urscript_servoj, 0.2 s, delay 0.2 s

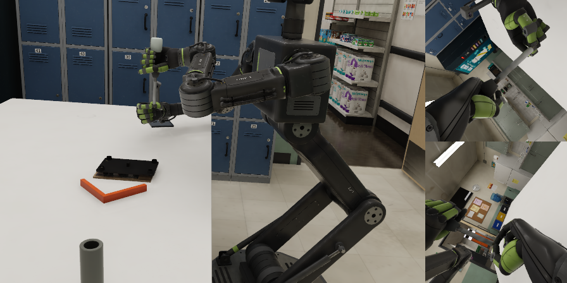R joints 15 42 -28 95 153 -47 -3, 437 -115 161, -29 91 28, 95 31 -1, 0, tips 18 41 106, 19 53 108, 7 45 63, -11 43 56, -22 42 51. L joints 76 -1 -78 111 -3 -97 -22, 497 -94 301, 92 40 -5, -38 90 19, 0, tips 35 -63 103, 20 -37 69, 5 -36 70, -9 -30 67, -21 -29 65. Torso joints 344. Base. Camera 553 1269 507, -22 -92 -31, -98 21 7
servoj([0.2628, 0.7386, -0.4955, 1.6567, 2.6628, -0.8282, -0.0588]) # right
rq_move(255) # right
set_thumb([0.018, 0.041, 0.106]) # right
set_index([0.019, 0.053, 0.108]) # right
set_middle([0.007, 0.045, 0.063]) # right
set_ring([-0.011, 0.043, 0.056]) # right
set_little([-0.022, 0.042, 0.051]) # right
servoj([1.3183, -0.0099, -1.3552, 1.9293, -0.0468, -1.6904, -0.3921]) # left
rq_move(255) # left
set_thumb([0.035, -0.063, 0.103]) # left
set_index([0.020, -0.037, 0.069]) # left
set_middle([0.005, -0.036, 0.070]) # left
set_ring([-0.009, -0.030, 0.067]) # left
set_little([-0.021, -0.029, 0.065]) # left
set_torso([0.344])
set_base([0.000, 0.000, 0.0000])

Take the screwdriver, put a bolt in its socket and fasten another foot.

servoj([0.2636, 0.7397, -0.4952, 1.6602, 2.6630, -0.8261, -0.0578]) # right
set_thumb([0.021, 0.057, 0.095]) # right
set_index([0.022, 0.038, 0.097]) # right
set_middle([0.007, 0.045, 0.064]) # right
set_little([-0.021, 0.042, 0.051]) # right
servoj([1.3276, -0.0059, -1.3815, 1.9259, -0.0526, -1.6869, -0.3742]) # left
set_thumb([0.035, -0.064, 0.102]) # left
set_index([0.020, -0.045, 0.058]) # left
set_middle([0.006, -0.044, 0.052]) # left
set_ring([-0.011, -0.042, 0.050]) # left
set_little([-0.023, -0.041, 0.046]) # left
set_base([0.000, 0.000, 0.0001])
